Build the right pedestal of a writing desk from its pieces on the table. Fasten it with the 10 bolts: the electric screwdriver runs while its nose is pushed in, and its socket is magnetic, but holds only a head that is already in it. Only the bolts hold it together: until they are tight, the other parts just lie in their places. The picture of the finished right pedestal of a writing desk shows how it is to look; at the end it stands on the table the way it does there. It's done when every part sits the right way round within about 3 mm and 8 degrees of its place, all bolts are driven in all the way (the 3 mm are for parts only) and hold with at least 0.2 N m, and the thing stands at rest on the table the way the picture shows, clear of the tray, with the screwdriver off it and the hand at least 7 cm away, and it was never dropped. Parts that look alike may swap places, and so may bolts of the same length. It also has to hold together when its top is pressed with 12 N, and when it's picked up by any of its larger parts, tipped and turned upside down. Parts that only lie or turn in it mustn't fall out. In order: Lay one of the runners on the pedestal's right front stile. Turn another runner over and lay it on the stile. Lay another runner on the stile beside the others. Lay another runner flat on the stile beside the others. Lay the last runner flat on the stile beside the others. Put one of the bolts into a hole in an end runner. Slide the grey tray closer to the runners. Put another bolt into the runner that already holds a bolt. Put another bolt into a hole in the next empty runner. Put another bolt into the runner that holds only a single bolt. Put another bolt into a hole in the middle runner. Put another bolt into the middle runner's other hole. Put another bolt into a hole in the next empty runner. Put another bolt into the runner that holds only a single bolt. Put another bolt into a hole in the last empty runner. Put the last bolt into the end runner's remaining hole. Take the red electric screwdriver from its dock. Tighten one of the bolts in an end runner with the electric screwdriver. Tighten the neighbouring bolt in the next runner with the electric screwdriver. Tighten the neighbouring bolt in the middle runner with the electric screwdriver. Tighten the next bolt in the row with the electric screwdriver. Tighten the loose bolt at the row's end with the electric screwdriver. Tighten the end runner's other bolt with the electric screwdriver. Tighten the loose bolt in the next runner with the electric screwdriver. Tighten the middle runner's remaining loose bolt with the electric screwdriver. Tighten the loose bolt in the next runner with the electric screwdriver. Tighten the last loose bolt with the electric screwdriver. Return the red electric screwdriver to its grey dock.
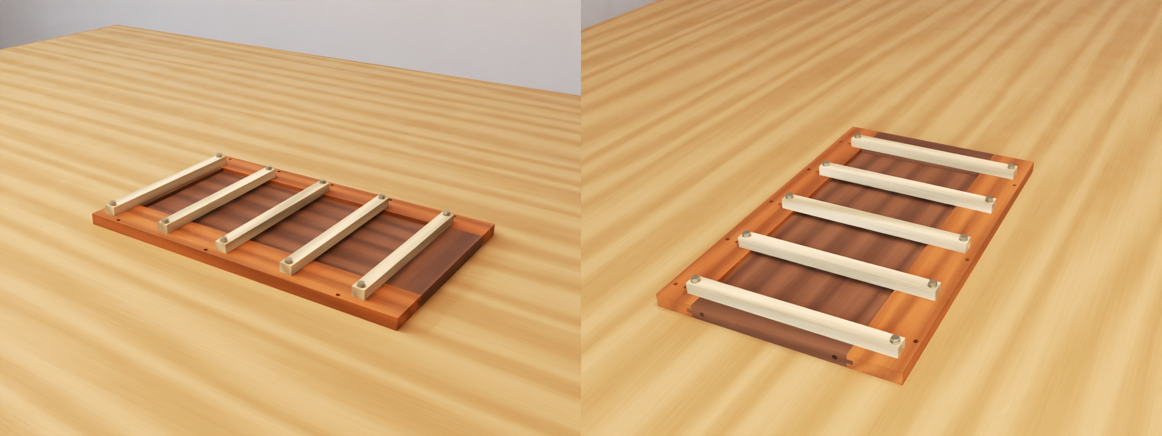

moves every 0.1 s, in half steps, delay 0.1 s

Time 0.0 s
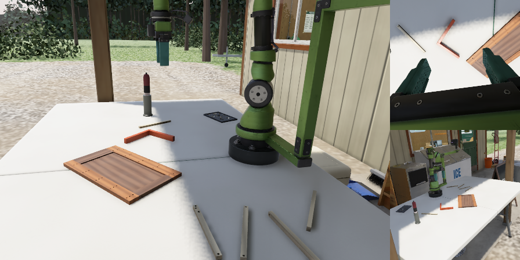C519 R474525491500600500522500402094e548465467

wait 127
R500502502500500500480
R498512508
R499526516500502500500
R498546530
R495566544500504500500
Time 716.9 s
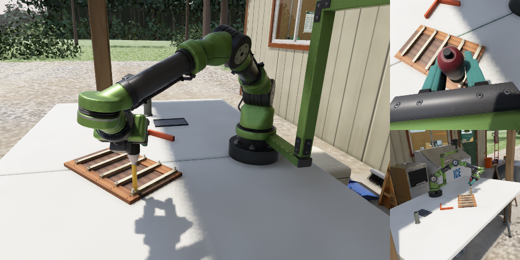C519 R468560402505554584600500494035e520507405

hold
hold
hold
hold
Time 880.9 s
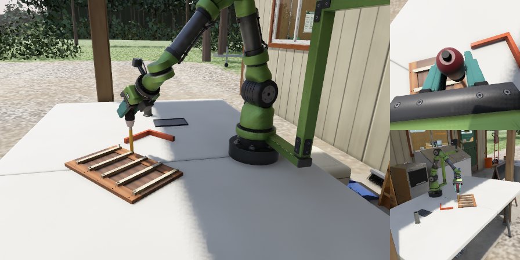C519 R448560460444565552568499574035e531469454

hold
R500508500
hold
hold
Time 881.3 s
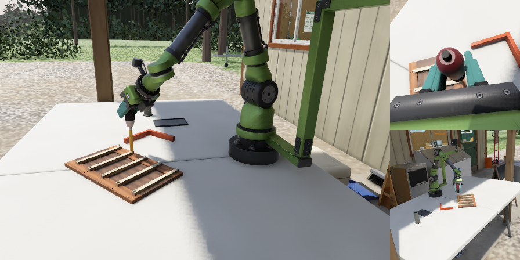C519 R448560460444565552568499573035e530469453

hold
hold
hold
hold
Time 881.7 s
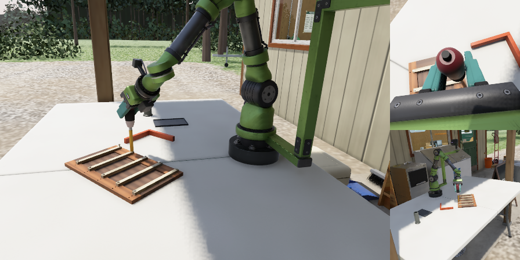C519 R448560460444565552568499574035e530469453

hold
hold
R500506500
hold
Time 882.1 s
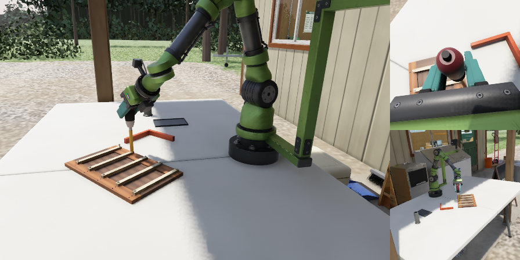C519 R448560460444565552568499574035e530469453

R500508500
hold
hold
hold
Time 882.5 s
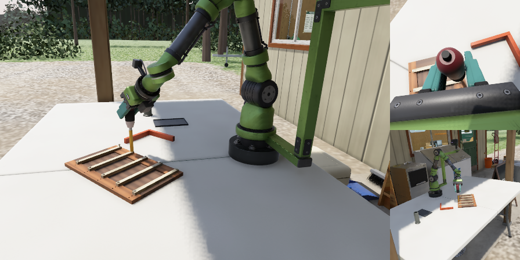C519 R448561460444565552568499574035e530469453

hold
hold
hold
hold
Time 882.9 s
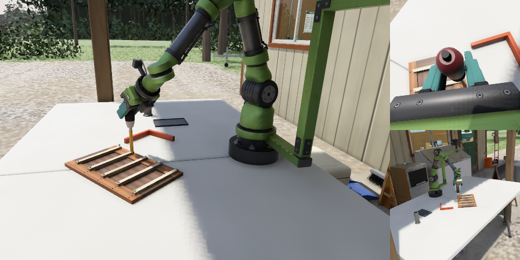C519 R448561460444565552568499574035e530469453

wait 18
R500504502
R500498502
R500496502
hold
R500504500
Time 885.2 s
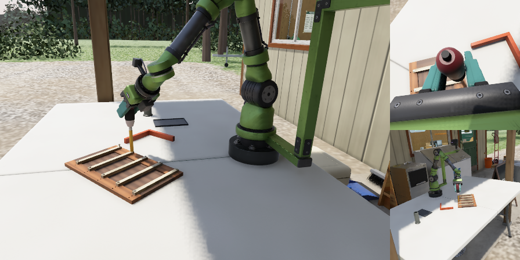C519 R448560460444565552568500574035e531469454

R500508500
R500510500
hold
hold
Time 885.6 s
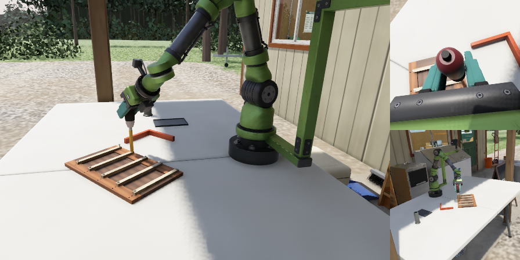C519 R448560460444565552567499574035e530469453

R502506502
hold
hold
hold
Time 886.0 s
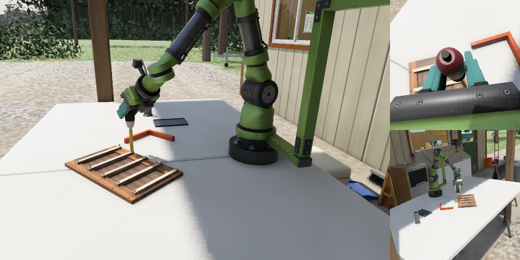C519 R448561460444565552568500574035e530469453

hold
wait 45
R497500504498500498500
R495496505497500495500
R488500510492500488500
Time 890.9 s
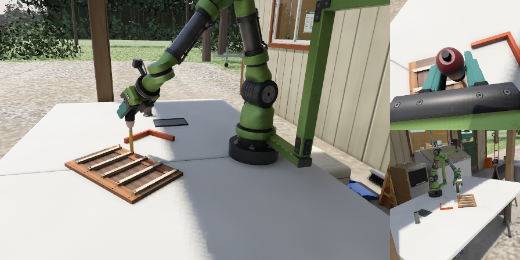C519 R448560460444565552568500574035e531469454

R481504515487500481500
R476508518484500478500
R476508518484500478500
R476510520486500479500
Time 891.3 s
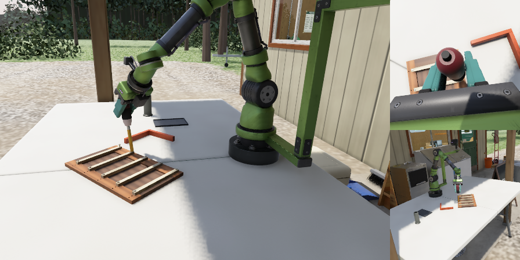C519 R444561463454577545568498574035e529469456

R476512520486500479500
R476512520486500479500
R476512516487500483500
R484504511492498490500
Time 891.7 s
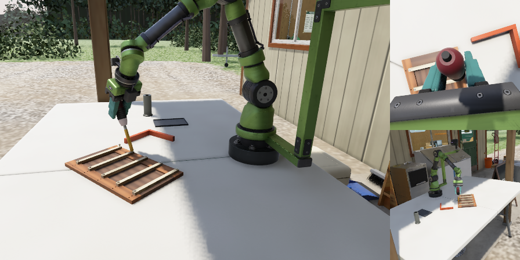C519 R439564467469589534567495574035e522471460

R489494506
R493486503502496502500
R498478500505494507500
R498462498509486516500
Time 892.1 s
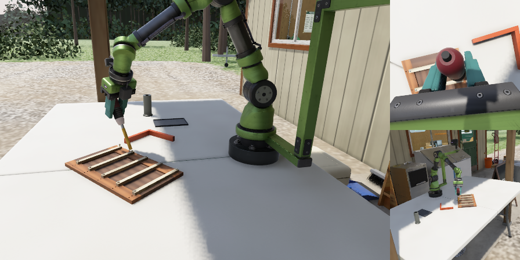C519 R436563468472591531566495575035e519472461

R497446495513476527500
R495440495515466536500
R493444495517456540500
R491464492513444535500
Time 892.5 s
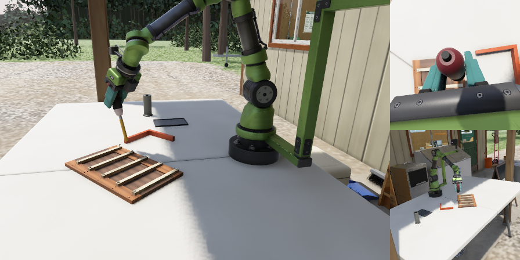C519 R436553468451581532553499585035e530468461

R491486492509438526500
R495504493503444515500
R499512494499452504500e500500500
R497514495500456500500
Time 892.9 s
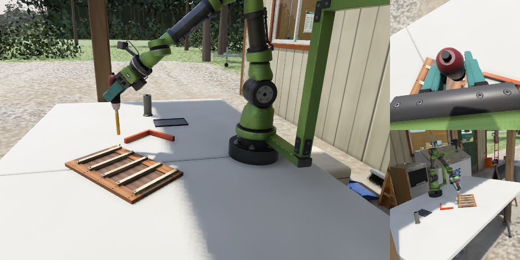C519 R434549466426566510514500599035e539466464

R495516495502454502500e478504496
R496516499501452504500
R497514495499458504500
R498510500500474502500
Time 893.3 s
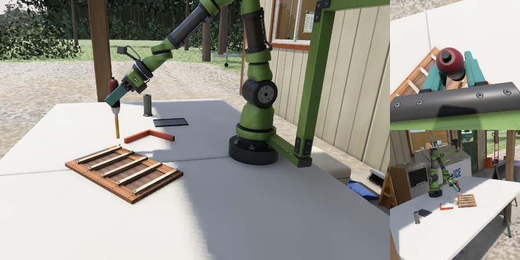C519 R433553465426566485480500598035e535466463

R500506500500488502500
R500502500
hold
hold
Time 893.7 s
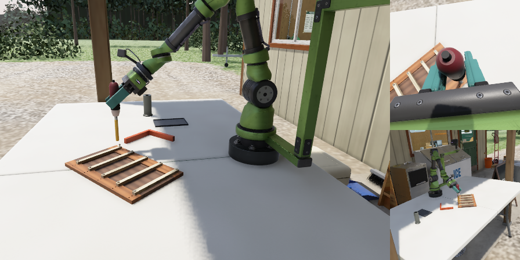C519 R433555465428565476468500595035e532467464

hold
R500498500
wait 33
R504502501
R506506501
R508508502
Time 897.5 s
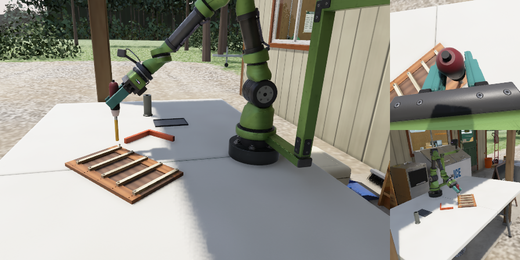C519 R433555465428565476468500595035e532467464

R508510502
R506510501
R502508500
R500508500
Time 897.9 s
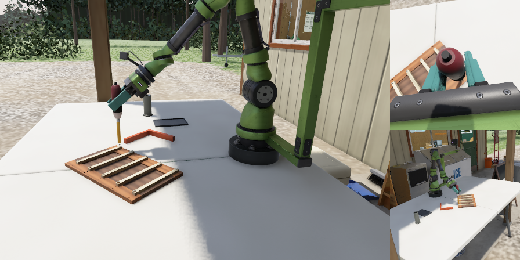C519 R435557465428565476468500595035e532467464

R500506500
R500506500
R500504500
R500504500
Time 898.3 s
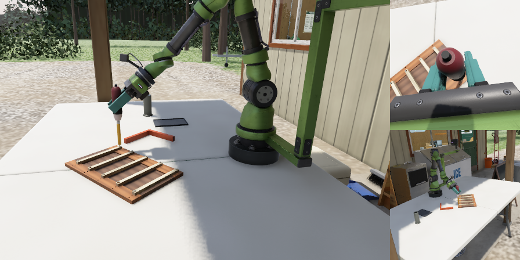C519 R435558465428565475468500595035e530468464

hold
R500506500
hold
R500506500
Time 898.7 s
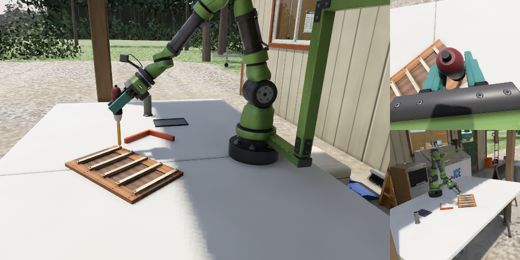C519 R435559465428565475468500595035e530468464

hold
R500506500
hold
R500506500
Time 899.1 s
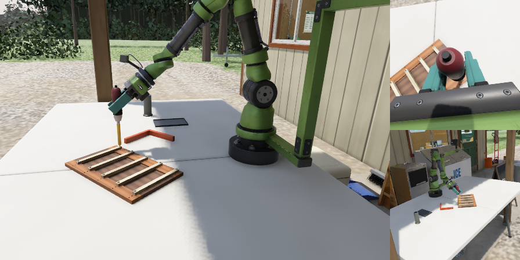C519 R435559465428565475468500595035e530468464

hold
R500506500
hold
hold
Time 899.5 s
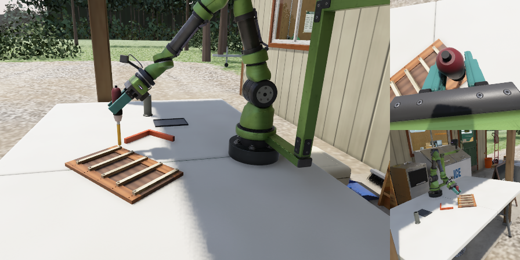C519 R435559465428565475468500595035e530468464

R500506500
hold
hold
R500506500
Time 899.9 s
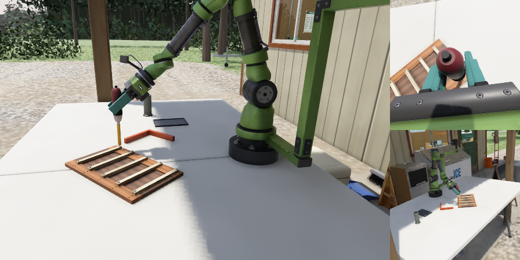C519 R435559465428565475468500595035e530468464

hold
hold
R500506500
hold
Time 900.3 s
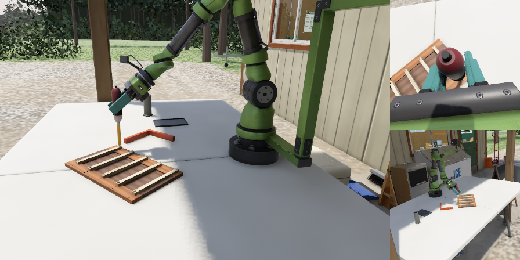C519 R435559465428565475468500595035e530468464

hold
R500506500
hold
hold
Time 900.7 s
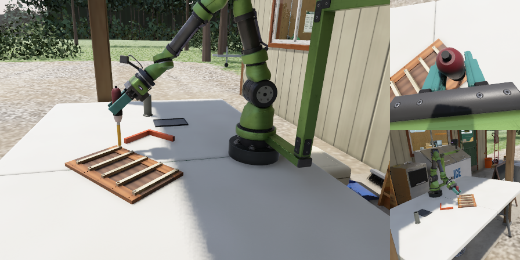C519 R435559465428565475468500595035e530468464

R500506500
hold
hold
R500506500
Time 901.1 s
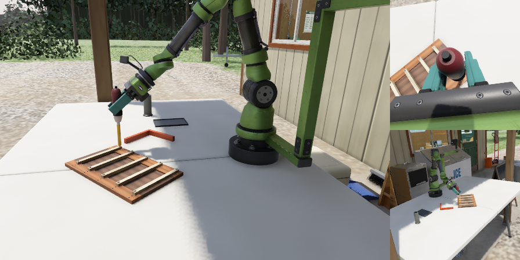C519 R435560465428565475468500595035e530468464

hold
hold
R500506500
hold
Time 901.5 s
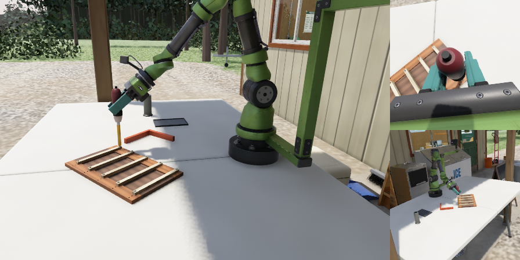C519 R435560465428565475468500595035e529468464

hold
R500506500
hold
R500508500
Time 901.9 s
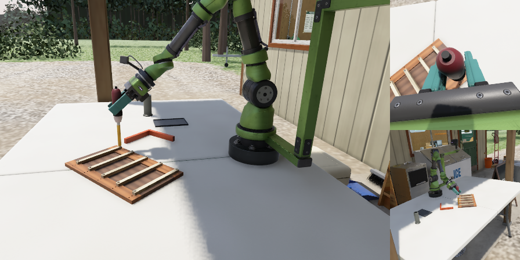C519 R435560465428565475468500595035e529468464

hold
hold
hold
hold
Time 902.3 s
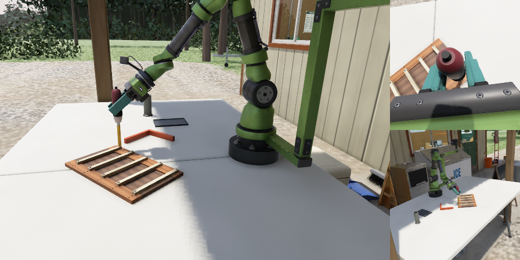C519 R435560465428565475468500595035e529468463

hold
hold
hold
R500508500
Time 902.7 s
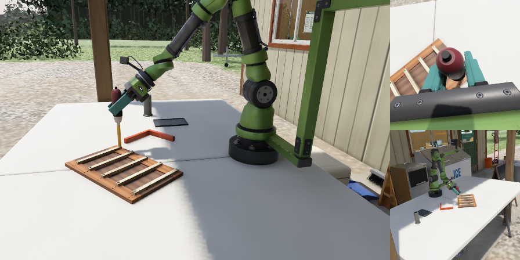C519 R435560465428565475468500595035e529468463

hold
hold
hold
hold
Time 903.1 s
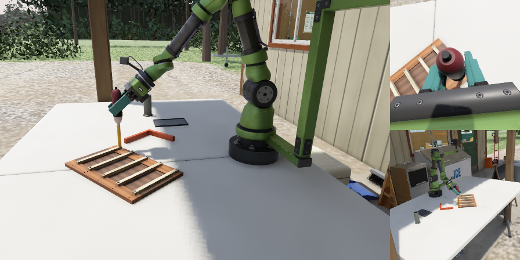C519 R435560465428565475468500595035e529468463

hold
hold
hold
R500508500
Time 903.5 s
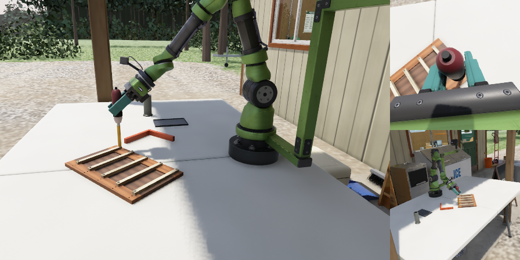C519 R435560465428565475468500595035e529468463

hold
hold
hold
hold
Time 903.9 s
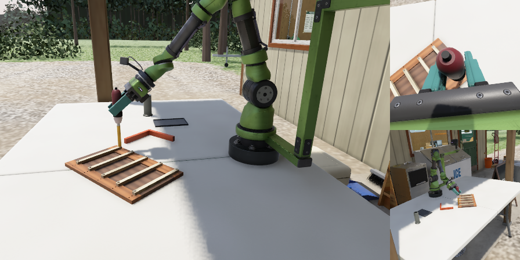C519 R435561465428565475468500595035e529468463

hold
hold
R502508500
R502508500
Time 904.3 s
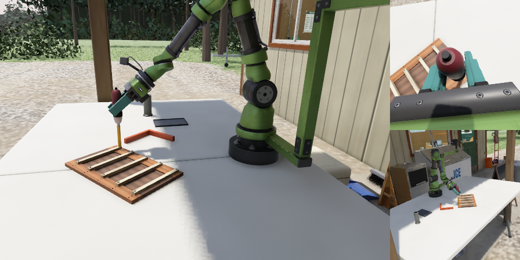C519 R435561465428565475468500595035e529468463

hold
hold
hold
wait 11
Re497500514
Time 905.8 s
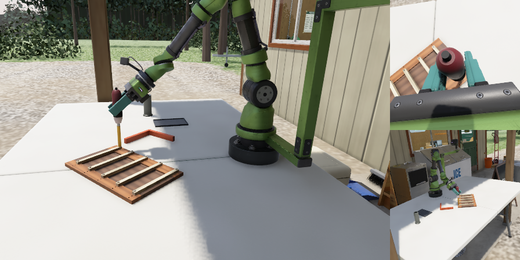C519 R435561465428564475468500595035e529468463

hold
hold
hold
hold
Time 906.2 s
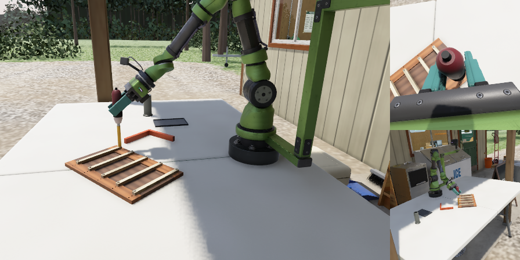C519 R435561465428564475468500595035e529468465

hold
hold
hold
R500502500
R500498500
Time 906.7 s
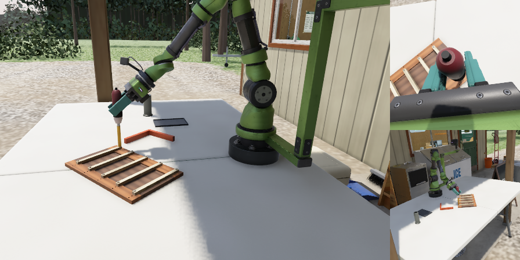C519 R435561465428564475468500595035e529468465

hold
hold
R502508500
R502512502
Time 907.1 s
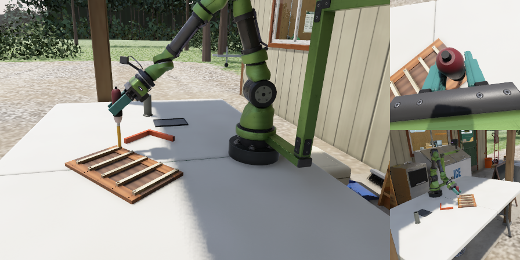C519 R435560465428565475468500595035e530468465

hold
R500508502
hold
hold
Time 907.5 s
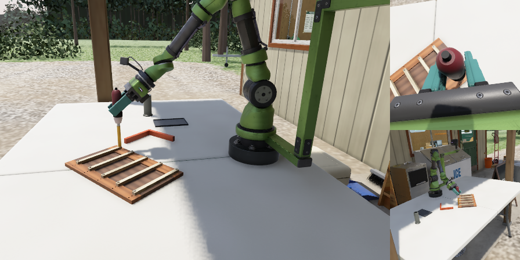C519 R435561465428565475467500595035e529468465

hold
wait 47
R502506500
R501500496504500499500
R500496492509500498500
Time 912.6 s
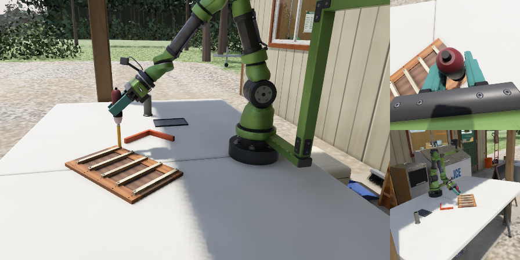C519 R435560465428565475468500595035e529468465

R501500484517500497500
R501502476523500498500
R498504471527500497500
R498504469529500498500
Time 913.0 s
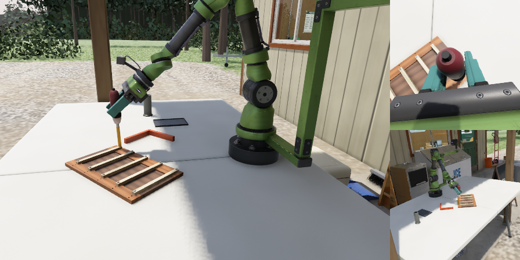C519 R434560461429568485468487594035e531467463

R498506471527498497500
R499508473523498496500
R499510475523498496500
R499508473523498498500
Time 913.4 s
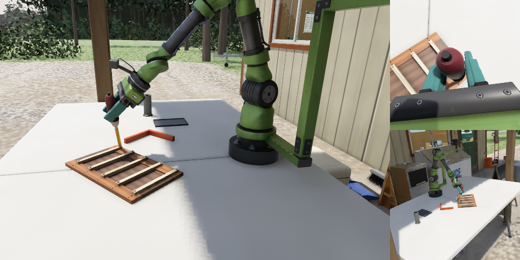C519 R434562455430572498467470590035e531468456

R498502477518500500500
R497494483510500500500
R498490491
R501488496
